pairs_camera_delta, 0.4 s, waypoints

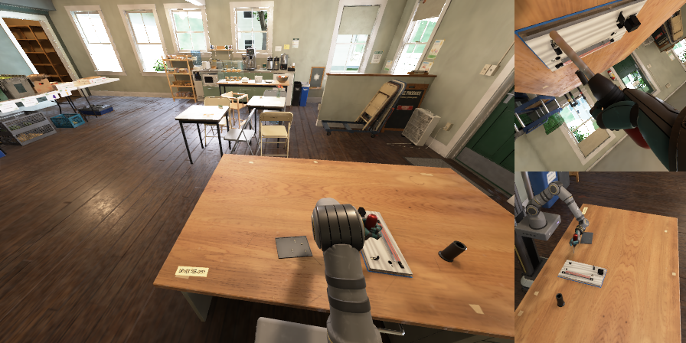R 448 227 601, 68 39 -62, 72 -22 66, 0, tips 30 55 85, 17 30 60, 5 29 59. Base. Camera 732, 0 -80 -59

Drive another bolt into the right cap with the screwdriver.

position x=-99 y=-27 z=+58 rotation rx=-18.9 ry=-17.3 rz=-6.3 thumb thumb_x=-3 thumb_y=+9 thumb_z=-5 index index_x=+2 index_y=+7 index_z=-17 middle middle_x=-1 middle_y=+10 middle_z=-13 | base forward=+0 left=+0 turn_left=+0.0
